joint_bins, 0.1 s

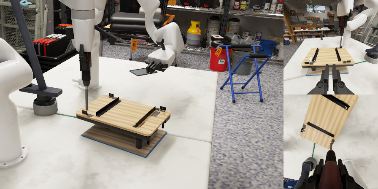R joints -9 -56 37 139 31 89 -1, 250 -120 293, 2 2 -100, 26 -97 -1, 33. L joints -1 14 -11 129 64 98 -148, 419 172 203, -26 -95 -18, -97 26 0, 8. Camera 670 -1010 610, -22 89 -40, 96 26 5

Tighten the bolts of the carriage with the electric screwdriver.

128 128 128 128 128 128 128 0 128 128 128 128 128 128 128 26
